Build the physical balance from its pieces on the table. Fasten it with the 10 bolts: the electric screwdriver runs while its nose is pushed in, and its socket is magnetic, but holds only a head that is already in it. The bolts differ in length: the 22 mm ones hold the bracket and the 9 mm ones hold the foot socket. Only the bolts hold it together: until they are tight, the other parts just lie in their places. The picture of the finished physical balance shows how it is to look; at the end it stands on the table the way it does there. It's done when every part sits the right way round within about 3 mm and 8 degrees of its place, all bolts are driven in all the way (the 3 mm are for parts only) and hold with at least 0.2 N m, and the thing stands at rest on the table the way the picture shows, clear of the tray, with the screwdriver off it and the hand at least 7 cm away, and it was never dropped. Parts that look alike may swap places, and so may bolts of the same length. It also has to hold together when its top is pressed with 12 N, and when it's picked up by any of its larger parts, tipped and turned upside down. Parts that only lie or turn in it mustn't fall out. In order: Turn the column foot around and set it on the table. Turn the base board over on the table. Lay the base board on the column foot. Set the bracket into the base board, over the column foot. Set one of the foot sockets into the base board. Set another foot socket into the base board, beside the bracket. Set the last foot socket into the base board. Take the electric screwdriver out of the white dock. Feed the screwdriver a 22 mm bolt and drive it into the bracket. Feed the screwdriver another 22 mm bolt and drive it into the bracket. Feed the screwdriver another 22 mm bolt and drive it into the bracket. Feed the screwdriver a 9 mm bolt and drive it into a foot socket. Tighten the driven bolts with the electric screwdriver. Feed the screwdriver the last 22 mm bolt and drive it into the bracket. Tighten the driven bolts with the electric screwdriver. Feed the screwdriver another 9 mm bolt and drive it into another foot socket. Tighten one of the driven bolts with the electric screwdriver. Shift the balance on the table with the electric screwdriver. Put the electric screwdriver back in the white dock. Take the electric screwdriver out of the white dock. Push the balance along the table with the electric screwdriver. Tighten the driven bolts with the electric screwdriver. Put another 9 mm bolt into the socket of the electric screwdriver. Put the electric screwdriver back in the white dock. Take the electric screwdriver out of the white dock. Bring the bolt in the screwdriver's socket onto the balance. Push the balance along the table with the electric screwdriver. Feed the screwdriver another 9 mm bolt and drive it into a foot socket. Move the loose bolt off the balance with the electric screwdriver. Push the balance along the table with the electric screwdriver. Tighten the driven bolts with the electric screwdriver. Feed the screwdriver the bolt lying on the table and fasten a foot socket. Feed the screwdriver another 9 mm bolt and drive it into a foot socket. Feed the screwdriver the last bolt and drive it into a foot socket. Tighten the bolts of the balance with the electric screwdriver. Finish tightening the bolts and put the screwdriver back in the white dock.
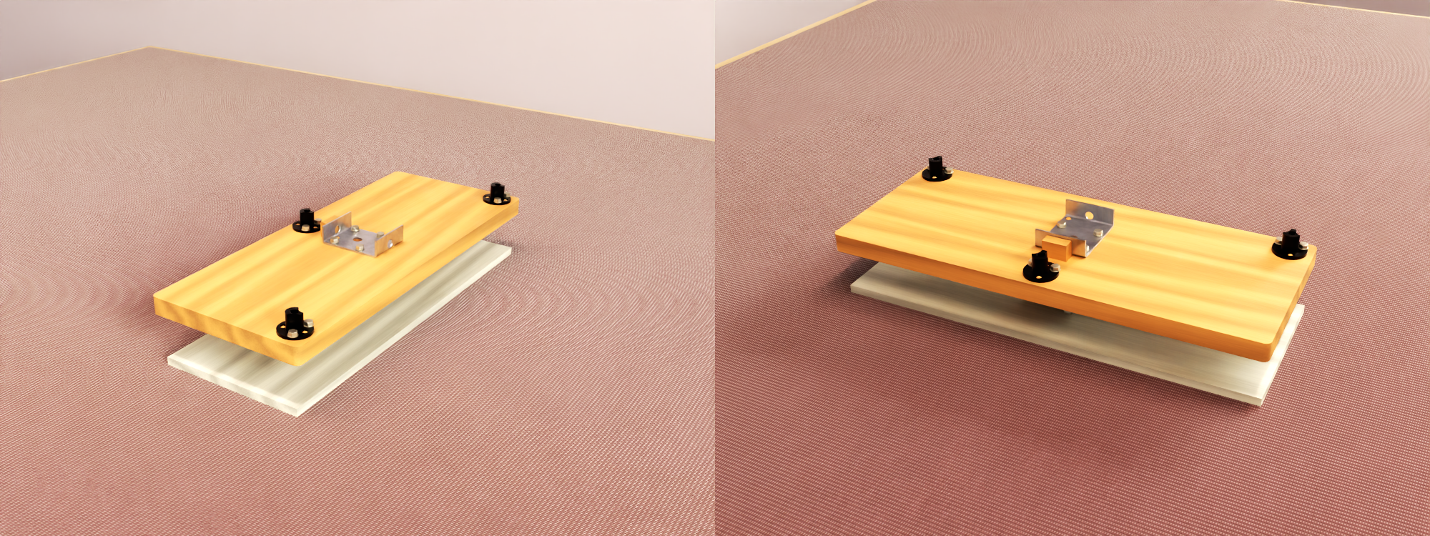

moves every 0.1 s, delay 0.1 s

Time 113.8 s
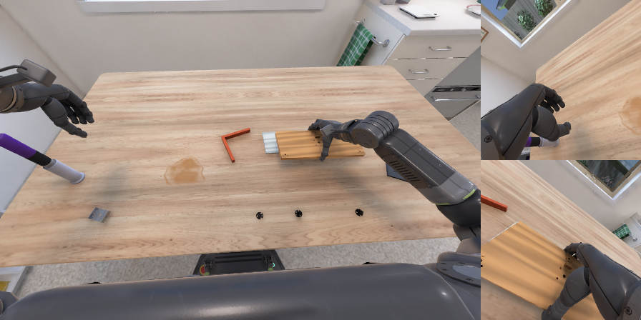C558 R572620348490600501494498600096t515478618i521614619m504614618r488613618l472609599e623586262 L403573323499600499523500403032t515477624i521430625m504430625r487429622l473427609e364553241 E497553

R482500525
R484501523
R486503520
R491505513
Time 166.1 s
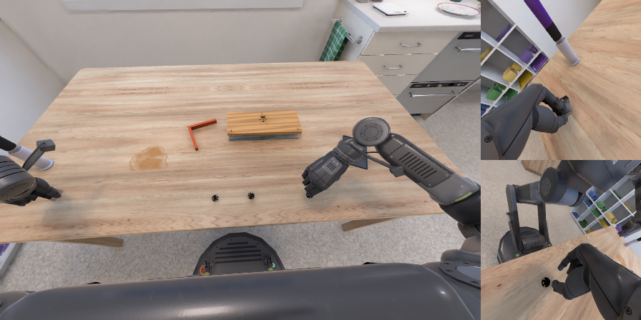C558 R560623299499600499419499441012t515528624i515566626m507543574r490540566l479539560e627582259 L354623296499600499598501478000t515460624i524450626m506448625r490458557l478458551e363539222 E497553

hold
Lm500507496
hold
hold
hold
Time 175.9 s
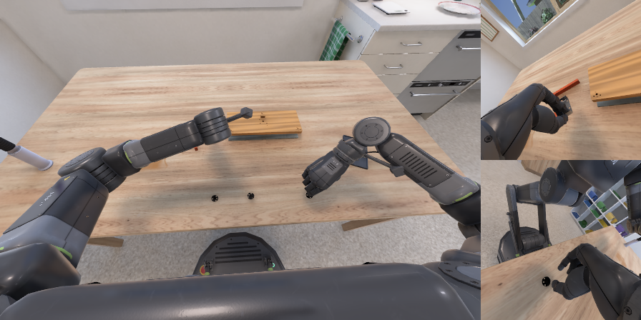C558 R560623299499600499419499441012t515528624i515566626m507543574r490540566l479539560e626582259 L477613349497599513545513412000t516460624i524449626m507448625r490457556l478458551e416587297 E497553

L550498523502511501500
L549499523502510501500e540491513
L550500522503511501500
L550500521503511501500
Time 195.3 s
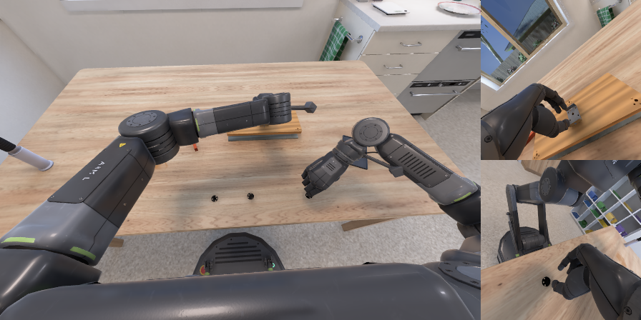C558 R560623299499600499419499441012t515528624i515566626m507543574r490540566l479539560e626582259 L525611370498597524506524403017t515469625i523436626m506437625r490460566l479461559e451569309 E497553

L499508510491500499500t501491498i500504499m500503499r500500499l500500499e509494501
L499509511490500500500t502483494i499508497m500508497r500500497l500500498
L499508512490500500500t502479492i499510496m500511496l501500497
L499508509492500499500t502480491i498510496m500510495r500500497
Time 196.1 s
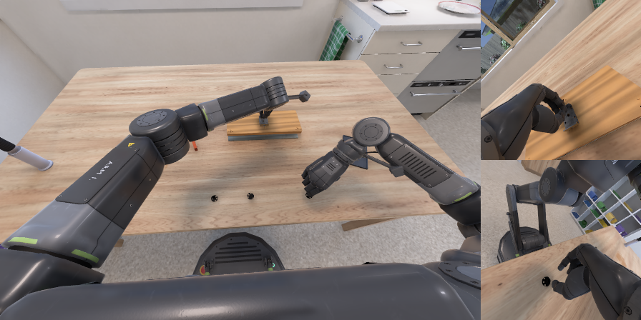C558 R559623299499600499419499441012t515528624i515566626m507543574r490540566l479539560e626582259 L525618376499600505506505400000t516451619i522444624m505447622r490460560l479460555e457569308 E497553

L499504499t502489495m500505498r500499497l500499498
L499501499t502491496i499509497m500504498l500499498
Lt501493497i499507497m500503499r500499498l500499498
Lt501494498i499506498m501502500
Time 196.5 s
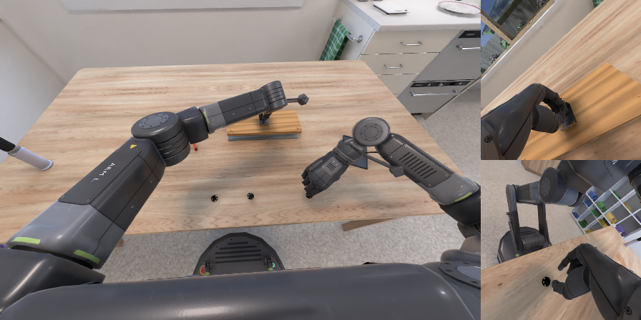C558 R560623299499600499419499441012t515528624i515566626m507543574r490540566l479539560e626582259 L525620376499600505506505400000t516452620i523445624m505448622r490459557l479460552e457570308 E497553

L499499499t501496499i499505499m501501500r499499499l500499499
Lt500496499i499504499r499498499
Lt500497500m500501500
Lt499509504i500499501m500496503r500502507l501502506
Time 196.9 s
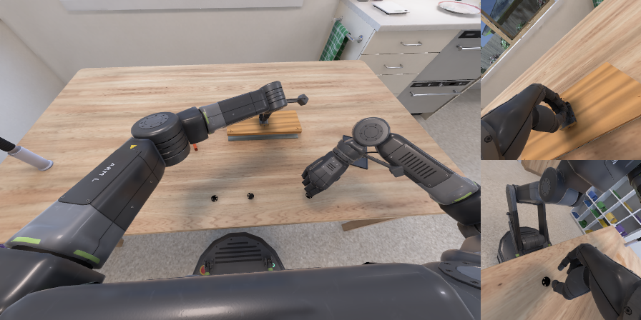C558 R560623299499600499419499441012t515528624i515566626m507543574r490540566l479539560e626582259 L525620376499600505506505400000t516453621i523445625m506447623r490457556l478458551e457570308 E497553

L499500499t499509503
Lm500496502
Lm500499501r500500502
Lr500500502l500500502
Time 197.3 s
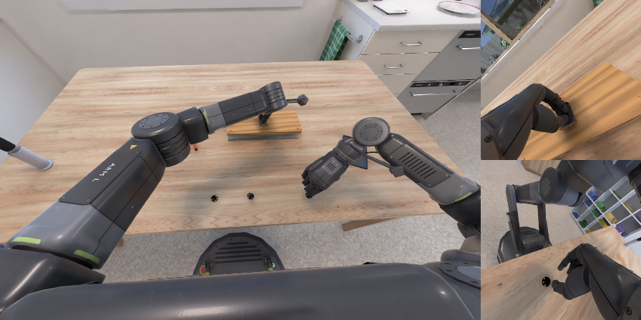C558 R560623299499600499419499441012t515528624i515566626m507543574r490540566l479539560e626582259 L525621376499600505506505400002t515461624i524444626m506444626r490460563l479460557e457570308 E497553

Lm501500500r500500502
Lm500500499r500500502l500500502
Lr500500502
hold
L499500500
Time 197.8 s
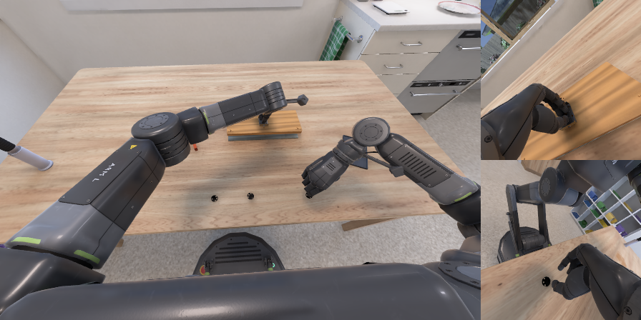C558 R560623299499600499419499441012t515528624i515566626m507543574r490540566l479539560e626582259 L525621376499600505506505400003t515462624i524444626m506444625r490460566l479460559e457570308 E497553

L498500499
hold
L498500498m500499501
L499500497
hold
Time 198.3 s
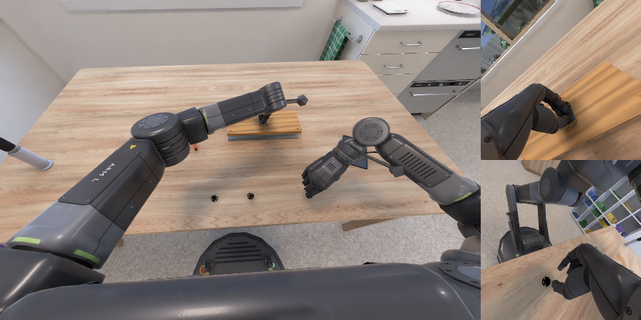C558 R560623299499600499419499441012t515528624i515566626m507543574r490540566l479539560e626582259 L524621376499600505506505400003t515462624i524444626m506444625r490460566l479460559e457570308 E497553

L500500498
L501499499
L502499499
L501500500
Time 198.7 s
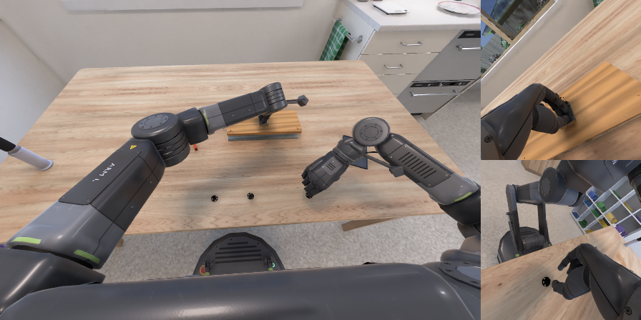C558 R560623299499600499419499441012t515528624i515566626m507543574r490540566l479539560e626582259 L525621375499600505506505400003t515462624i524444626m506444625r490460566l479460559e457570308 E497553

L500500501
L499499501
L499499501
L498499501
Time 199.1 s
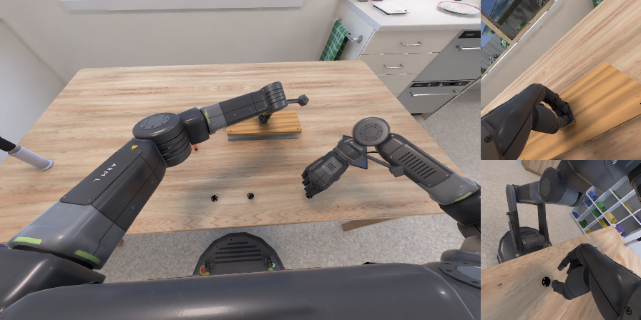C558 R560623299499600499419499441012t515528624i515566626m507543574r490540566l479539560e626582259 L525621376499600505506505400003t515462624i524444626m506445625r490460566l479460559e458570308 E497553

L497500501
L497499500
L497499499
L498500498m501499501
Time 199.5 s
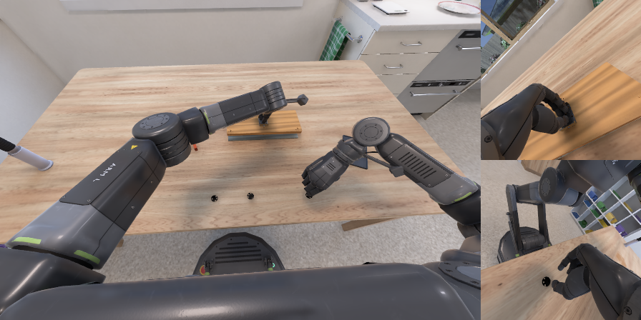C558 R560623299499600499419499441012t515528624i515566626m507544574r490540566l479539560e626582259 L525621376499600505506505400003t515462625i524444626m506445625r490460566l479460559e458570308 E497553

L499500498m501498501
L500500498
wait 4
Lm500498500
Lm499498500e526559471
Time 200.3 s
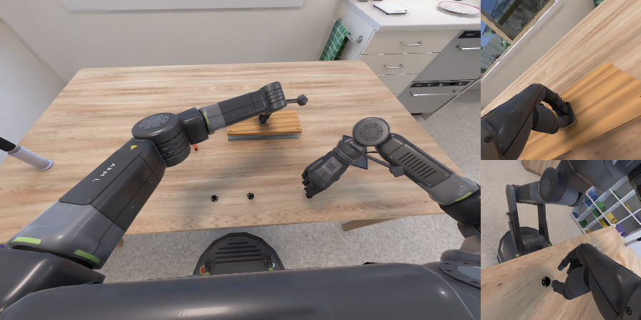C558 R560623299499600499419499441012t515528624i515566626m507544574r490540566l479539560e626582259 L524621376499600506506506400003t515462625i524444626m507444625r490460566l479460559e457570308 E497553

L500499498
L494501499m500501500
L491500500e505511494
L498490500
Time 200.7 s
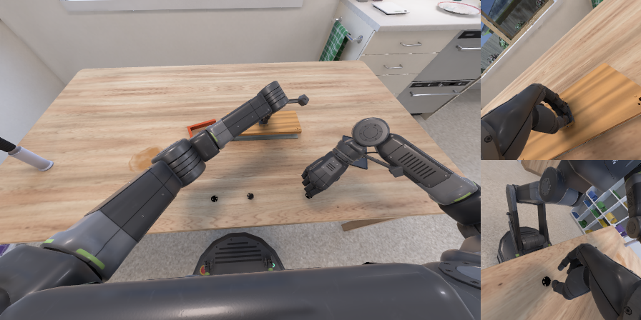C558 R560623299499600499419499441012t515528624i515566626m507544574r490540566l479539560e626582259 L525621376500600504506504400003t515462624i524444626m506443625r490460566l479460559e463585300 E497553

L499487498t500503500i500497500m500498500e496490506
L499484495e494488507
L498482492t500503500i500497500m500497500e491486508
L499482489t500505500i500495500m500495500e490487508
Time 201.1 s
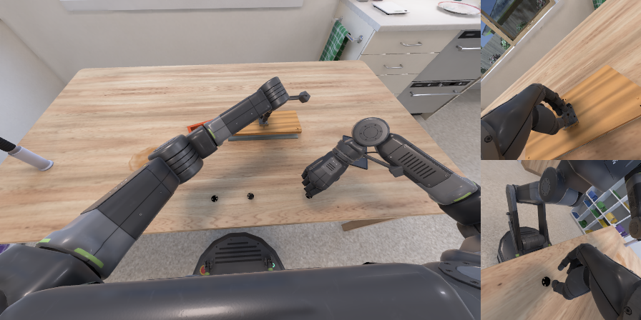C558 R560623299499600499419499441012t515528624i515566626m507544574r490540566l479539560e626582259 L524616375499600505506505400008t515465624i524442626m506442625r490460566l479460559e460580303 E497553

L499484488t500503500i500497500m500497500e491488507
L499487490t500504500i500496500m500496500
L499490494t500503500m500497500e496491504
L499495497
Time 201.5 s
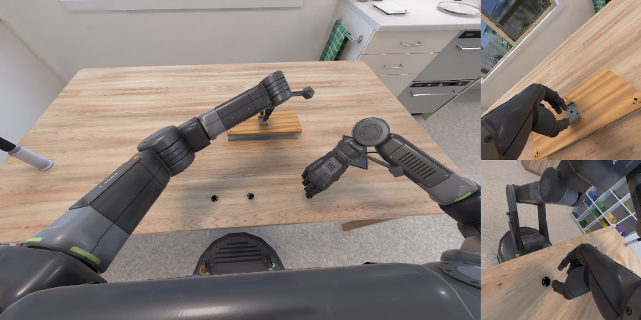C558 R560623299499600499419499441012t515528624i515566626m507544574r490540566l479539560e626582259 L524611371499600506506506400015t515468624i524438626m507438625r490460566l479460559e457577305 E497553

hold
hold
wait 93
R499500499 L497498499
R500504500500499499500 L491497501500499500500e493494503
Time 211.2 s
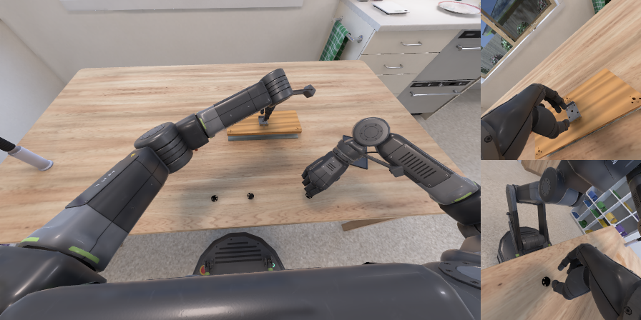C558 R560623299499600499419499441012t515528624i515566626m507544574r490540566l479539560e626582259 L524610371499600505506505400020t515471624i524436626m507436625r490460566l479460559e456576306 E497553

R501509500 L481496505500498500500t500501500i500499500m500499500e484487506
R503515502501499500500 L467493511500496500500e473479509
R503520502501499500500 L456490514499494499500i500498500m500499500e466476509
R502519501 L450489516499493499500t500501500i500499500
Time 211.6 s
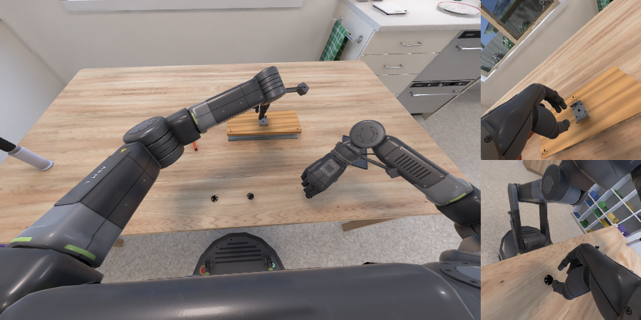C558 R560627299500600499420499440012t515528624i515566626m507544574r490540566l479539560e625583258 L518609373499600505508505401021t515471624i524435626m507435625r490460566l479460559e450572308 E497553

R501515500500499499500 L448489516499493499500t500501500i500499500m500499500e467490502
R501509500 L447490516499493499500
R500505500 L447490515499492499500t500502500i500499500m500499500
L446489513499492500500
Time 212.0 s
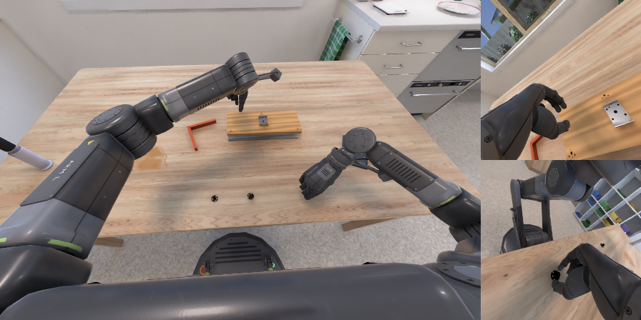C558 R561634300500600499420500439012t515528624i515566626m507544574r490540566l479539560e625586258 L497605380500600504518504402023t515472624i524434626m507434625r490460566l479460559e436567309 E497553

L446489511499493500500i500499500m500499500e471493496
L446489509499493500500i500499500m500499500
L445490507499492500500t501501500i500498500m500498500
L444490505499492500500
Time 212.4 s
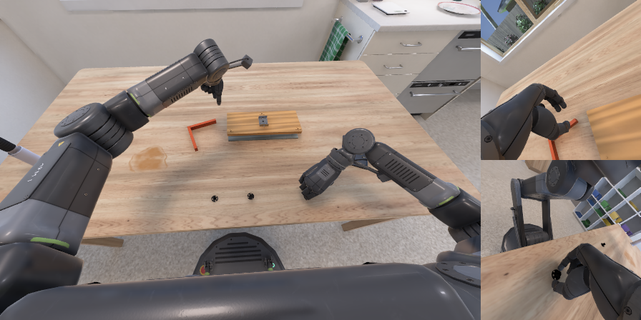C558 R562634300500600499420500439012t515528624i515566626m507544574r490540566l479539560e625586258 L473600386500600502530502405026t515474624i524433626m507433625r490460566l479460559e421564307 E497553

L444489505499492499500t500502500
L444488504499492499500t500501500e473492491
L444488503499492500500t500501500i500499500m500499500
L445487500499492500500t500501500
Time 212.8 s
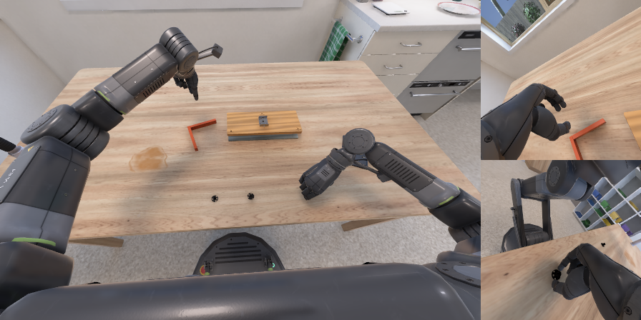C558 R562634300500600499420500439012t515528624i515566626m507544574r490540566l479539560e625586258 L454597388501600501539500408029t515475624i524431626m507431625r490460566l479460559e412563304 E497553

L444487498499492500500i500498500m500498500
L444487496499492500500t500501500i500499500
L443488494499492500500t500502500i500499500e475492486
L444489491499492500500
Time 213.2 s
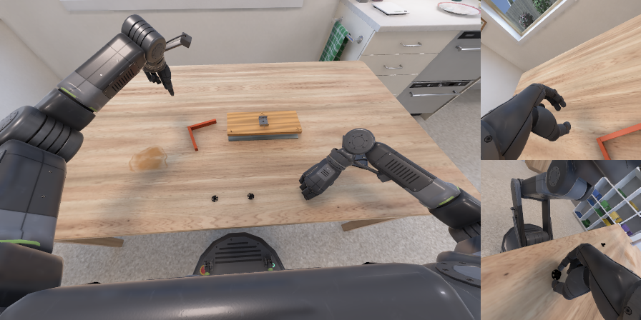C558 R562634300500600499420500439012t515528624i515566626m507544574r490540566l479539560e625586258 L432592388501600499549499413031t515476624i524430626m507430625r490460566l479460559e403561300 E497553

L445489489499492500500i500499500m500499500
R500499499 L446489486499492499500
L445488484499492500500t500501500i500498500m500499500
L446489483499493500500i500499500e478493481
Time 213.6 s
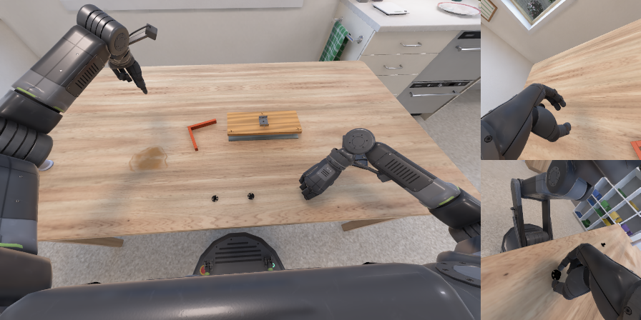C558 R562634300500600499420500439012t515528624i515566626m507544574r490540566l479539560e625586258 L410588384502600498559497419034t515478624i524429626m507429626r490460566l479460559e393558293 E497553

L448489483499493500500t500502500i500499500m500499500
L449489483499492500500
L450490481499492500500i500499500m500498500
L450489479499492500500
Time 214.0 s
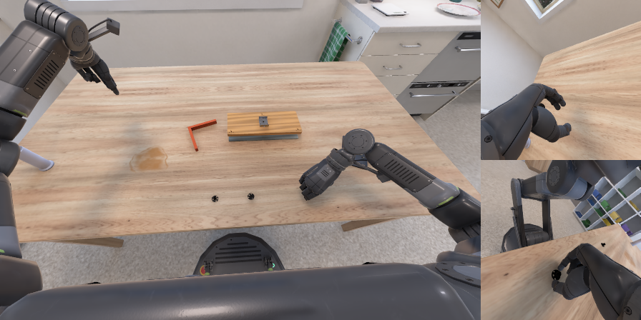C558 R562635300500600499420500439012t515528624i515566626m507544574r490540566l479539560e625586258 L388585377502600497567496426036t515479624i524428626m507428626r490460566l479460559e385556286 E497553

L449488476498493500500t500501500i500498500
L450488475498493500500
L451489474499493500500t500502500m500499500e485492481
L452490474499493500500
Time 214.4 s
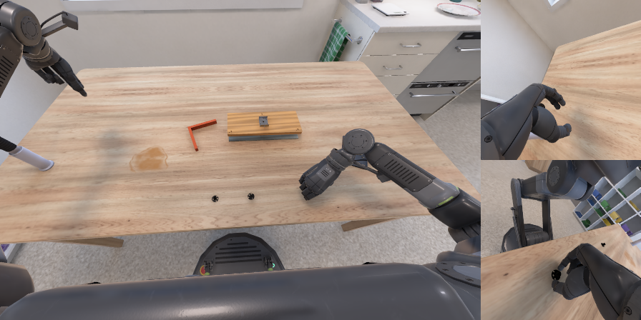C558 R562635300500600499420500439012t515528624i515566626m507544574r490540566l479539560e625586258 L366580367503600494575494434039t515480624i524426626m507426626r490460566l479460559e377553277 E497553

L453491473499493501500i500499500m500499500
L453492472499493501500
L453492470499493500500t500501500m500499500
L454490469499493500500
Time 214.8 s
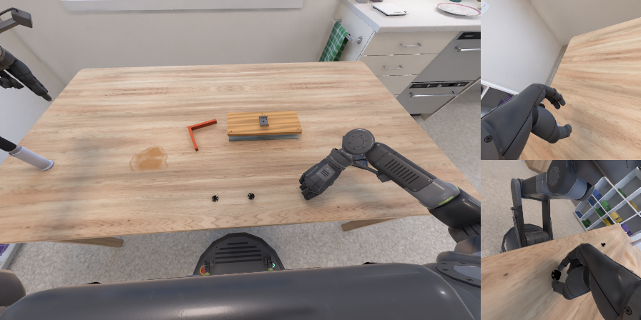C558 R562635300500600499420500439012t515528624i515566626m507544574r490540566l479539560e625586258 L349577358503600494580494441041t515481624i524425626m507425626r490460566l479460559e373552271 E497553

L456490468499493500500t500502500i500499500m500499500
L458489467499494501500
L458488466499494501500i500499500m499499500
L458489467498494501500
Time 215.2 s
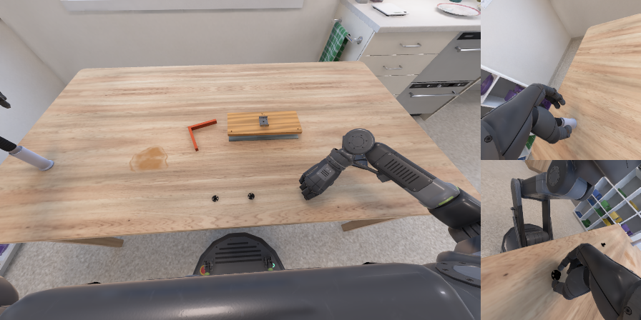C558 R562635300500600499420500439012t515528624i515566626m507544574r490540566l479539560e625586258 L330574346504600492586493449044t514483624i524424626m507424626r490460566l479460559e370550265 E497553

L461490469498494500500
L471492476499495500500
L481495484
L491497492500499501500
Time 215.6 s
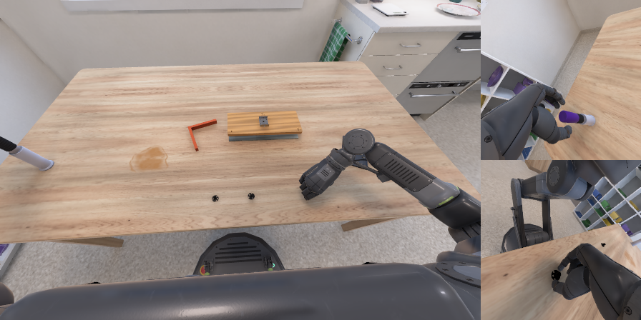C558 R562635300501600499420500439012t515528624i515566626m507544574r490540566l479539560e625586258 L315570334505599491589491456045t514483624i524424626m506423626r490460566l479460559e369547262 E497553

L498498497500499501500
hold
hold
hold
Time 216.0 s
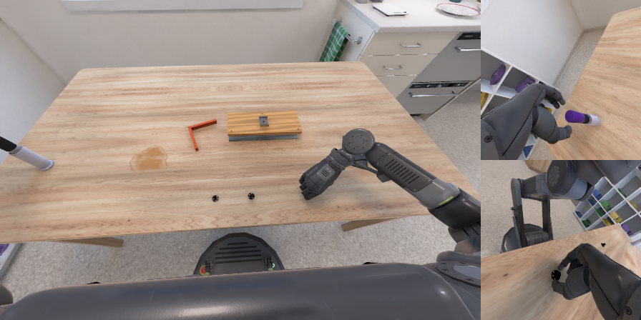C558 R562635300501600499420500439012t515528624i515566626m507544574r490540566l479539560e625586258 L312570332505599491590492457045t514483624i524424626m506423626r490460566l479460559e368547261 E497553

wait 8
R501499499
R501499498t500503500i500496500
Rt500505500i500494500
Ri500494500
Rt500504500i501494500
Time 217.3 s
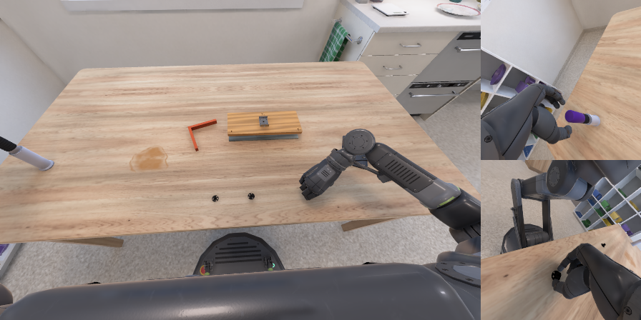C558 R562634300500600499420500439008t515530624i515563626m507544574r490540566l479539560e626586258 L312570332505599491590492457045t514483624i524424626m506423626r490460566l479460559e368547261 E497553

Rt500504500i501494500
Rt500504500i501494500
Rt500504500i501493499
Rt500503499i500495498
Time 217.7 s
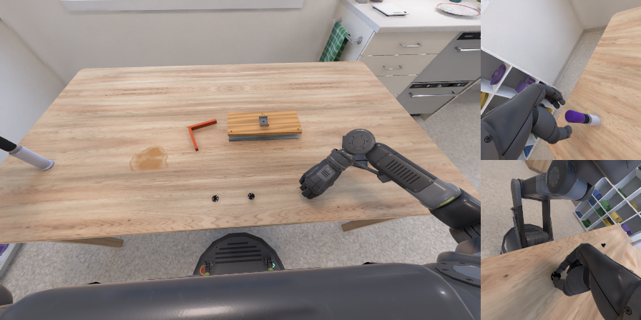C558 R562634300500600499420500439001t515535625i516557626m507544574r490540566l479539560e626586258 L312570332505599491590492457045t514483624i524424626m506423626r490460566l479460559e368547261 E497553

Rt501507497i501492496m500500497r500500497l500500498
Rt501509497i501492497
Rt501510497i501492497m500500497r500500497l501500497
Rm500500497r500500497
